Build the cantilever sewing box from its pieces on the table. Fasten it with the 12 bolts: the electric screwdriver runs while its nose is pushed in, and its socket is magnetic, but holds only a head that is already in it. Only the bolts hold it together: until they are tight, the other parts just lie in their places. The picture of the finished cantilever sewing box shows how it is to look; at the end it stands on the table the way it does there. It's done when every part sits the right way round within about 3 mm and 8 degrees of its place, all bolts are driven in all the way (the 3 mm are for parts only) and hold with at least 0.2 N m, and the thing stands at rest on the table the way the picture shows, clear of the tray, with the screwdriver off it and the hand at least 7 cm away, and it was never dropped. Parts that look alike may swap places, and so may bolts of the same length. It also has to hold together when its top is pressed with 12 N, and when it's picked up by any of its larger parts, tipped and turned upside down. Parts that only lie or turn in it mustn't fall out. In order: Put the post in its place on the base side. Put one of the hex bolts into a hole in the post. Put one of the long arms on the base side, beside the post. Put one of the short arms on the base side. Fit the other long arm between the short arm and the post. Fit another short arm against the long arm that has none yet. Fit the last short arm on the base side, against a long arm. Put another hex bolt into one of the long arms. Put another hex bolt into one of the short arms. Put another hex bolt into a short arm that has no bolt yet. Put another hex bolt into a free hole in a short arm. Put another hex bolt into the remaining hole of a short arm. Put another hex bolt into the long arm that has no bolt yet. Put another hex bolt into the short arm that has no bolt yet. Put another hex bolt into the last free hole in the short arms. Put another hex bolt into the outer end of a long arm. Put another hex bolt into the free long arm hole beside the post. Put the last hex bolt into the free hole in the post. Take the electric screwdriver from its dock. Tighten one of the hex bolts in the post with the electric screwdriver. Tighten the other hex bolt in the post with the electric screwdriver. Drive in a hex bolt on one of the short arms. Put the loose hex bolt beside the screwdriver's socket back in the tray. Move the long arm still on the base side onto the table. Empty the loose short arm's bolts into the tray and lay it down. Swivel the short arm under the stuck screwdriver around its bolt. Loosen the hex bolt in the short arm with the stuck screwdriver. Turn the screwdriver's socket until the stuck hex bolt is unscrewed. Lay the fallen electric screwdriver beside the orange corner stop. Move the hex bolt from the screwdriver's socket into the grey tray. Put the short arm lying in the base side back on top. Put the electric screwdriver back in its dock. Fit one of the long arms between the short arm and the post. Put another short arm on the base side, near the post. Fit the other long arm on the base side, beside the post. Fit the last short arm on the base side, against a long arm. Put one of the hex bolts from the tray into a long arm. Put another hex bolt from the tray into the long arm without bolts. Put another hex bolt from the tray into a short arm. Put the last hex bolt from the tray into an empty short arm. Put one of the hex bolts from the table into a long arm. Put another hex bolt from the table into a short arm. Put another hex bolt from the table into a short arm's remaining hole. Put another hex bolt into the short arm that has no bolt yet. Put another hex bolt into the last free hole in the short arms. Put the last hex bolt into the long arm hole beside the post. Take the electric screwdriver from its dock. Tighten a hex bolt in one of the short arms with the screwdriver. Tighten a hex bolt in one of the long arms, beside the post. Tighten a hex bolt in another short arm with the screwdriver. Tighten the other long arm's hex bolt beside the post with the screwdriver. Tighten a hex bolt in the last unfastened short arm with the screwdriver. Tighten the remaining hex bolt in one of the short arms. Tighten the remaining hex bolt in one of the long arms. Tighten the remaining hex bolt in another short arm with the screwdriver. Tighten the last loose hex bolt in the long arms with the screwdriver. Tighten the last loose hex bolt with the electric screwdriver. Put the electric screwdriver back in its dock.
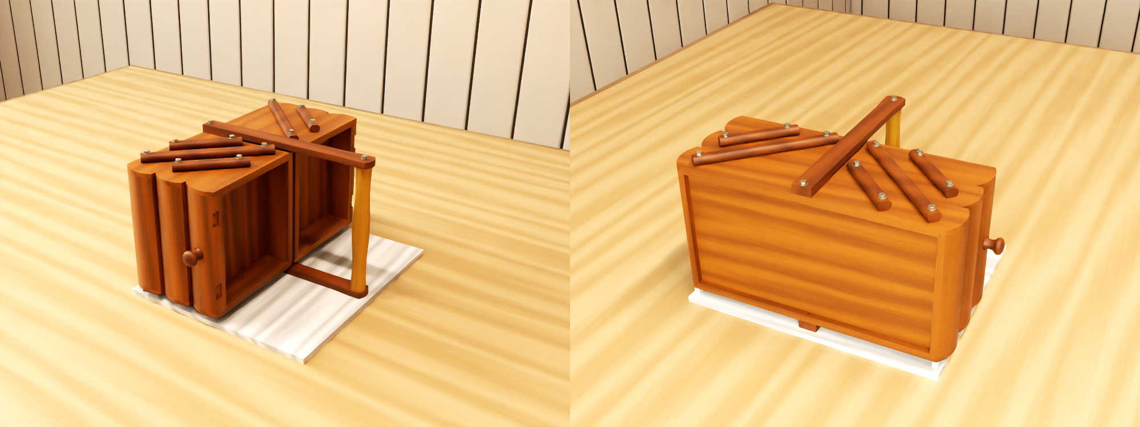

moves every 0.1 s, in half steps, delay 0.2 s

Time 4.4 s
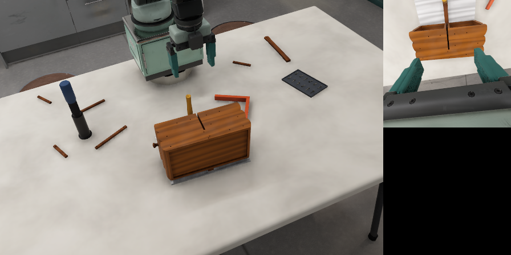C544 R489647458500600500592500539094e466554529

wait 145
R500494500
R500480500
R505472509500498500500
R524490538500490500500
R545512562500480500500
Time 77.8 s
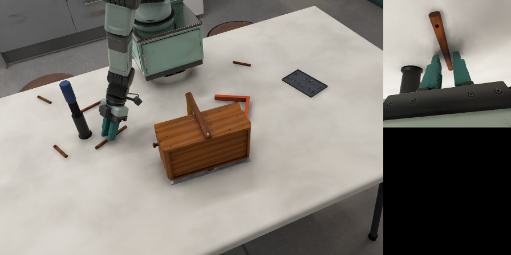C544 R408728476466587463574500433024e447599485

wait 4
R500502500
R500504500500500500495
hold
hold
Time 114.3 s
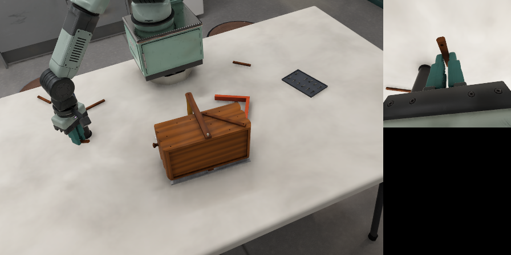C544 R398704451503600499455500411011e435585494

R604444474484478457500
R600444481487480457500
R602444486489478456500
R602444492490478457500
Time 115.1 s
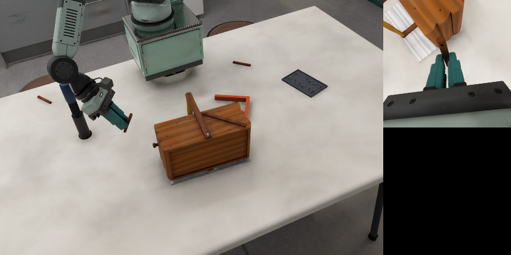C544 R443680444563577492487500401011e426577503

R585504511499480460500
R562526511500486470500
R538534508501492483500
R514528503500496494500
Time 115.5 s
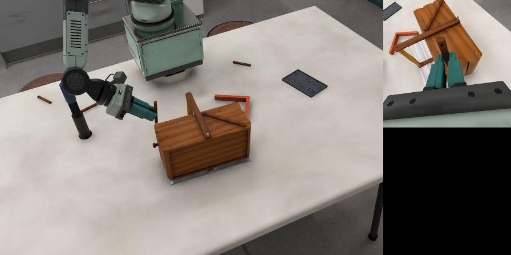C544 R463677447584554502503500400011e423586497

R501518501
R500508500500500500500
hold
hold
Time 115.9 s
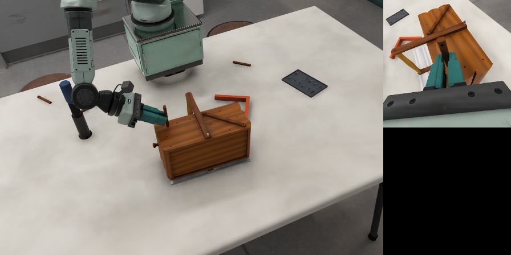C544 R466683447587550505505500400011e422590495

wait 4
R499502501
R499506501
R499508501
R499508501
R499506501
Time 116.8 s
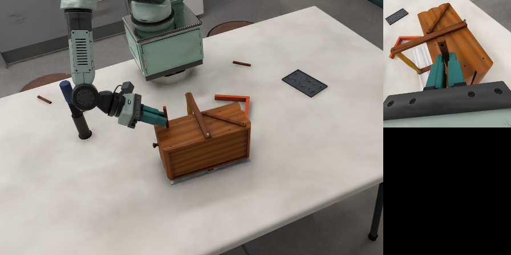C544 R466684448587550505505500400011e422590495

R499504501
R500504500
R500504500
R500500500
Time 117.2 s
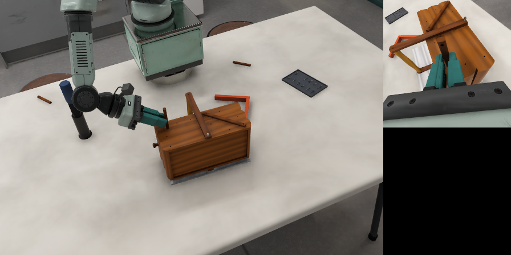C544 R466685448587550505505500400011e422591494

hold
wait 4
R500500500500500500514
hold
hold
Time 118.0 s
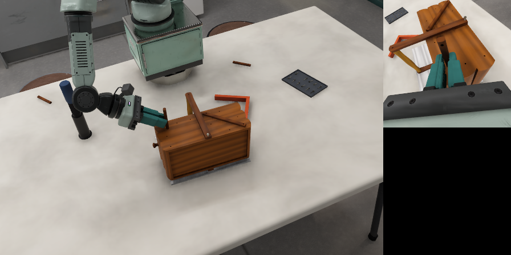C544 R466685448587550505505500400011e422591494

hold
R500500500500500503500
R500500500500500511500
R503500500499500525500
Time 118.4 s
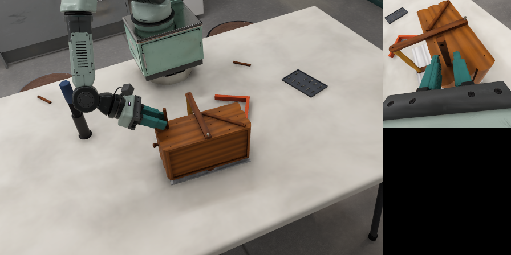C544 R466685448587550505505500400025e422591495

R504500502500500544500
R503500500499500558500
R503500500498500568500
R503500500496500572500
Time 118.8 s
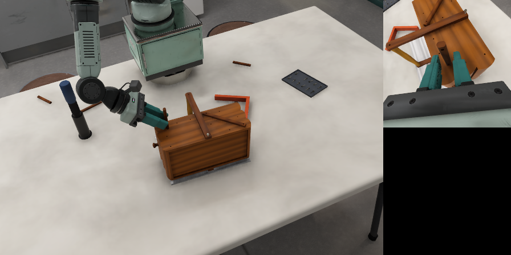C544 R466685448572570504505501400025e435580498

R503500500496498575500
R500500500496500575500
R501498499498500573500
R503496500497500576500
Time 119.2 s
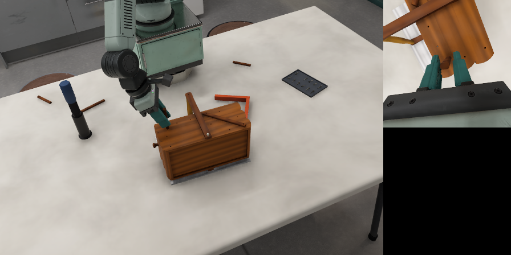C544 R467685448526597502505501400025e462571505

R501498499496500578500
R501498499497500576500
R503496500498500573500
R503496500496500569500
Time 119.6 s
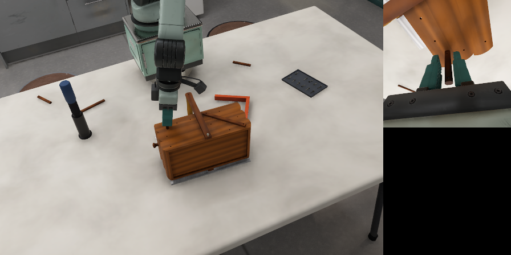C544 R467685448471596499505500400025e495579512

R503496500498500559500
R501496501498500548500
R501498501499500534500
R500500500501500521494
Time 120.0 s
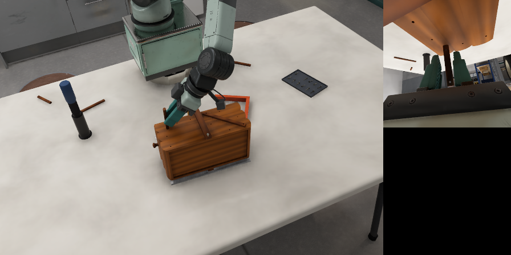C544 R468683448431572497504500400025e516597518

R500500500500500511500
hold
hold
R500500500500500500497
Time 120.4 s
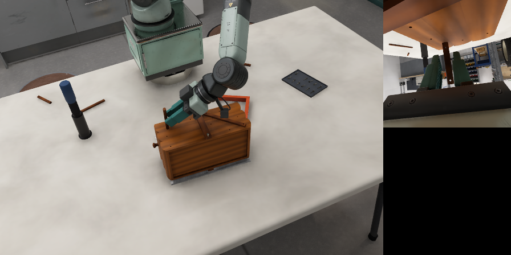C544 R468683448421562496505500400019e519602519

hold
R500500500500500500497
hold
R500502500500500500487
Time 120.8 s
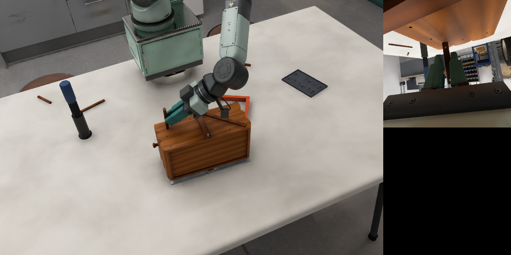C544 R468683448421562496505500400013e519602519

hold
hold
hold
hold
hold
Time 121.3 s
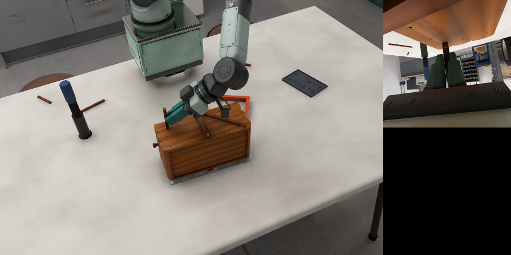C544 R468683448421562496505500400011e519603519

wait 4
R500496500
R499480501
R499464499502496493500
R502456493505484476500
R503458492506472459500
R503468492509466448500
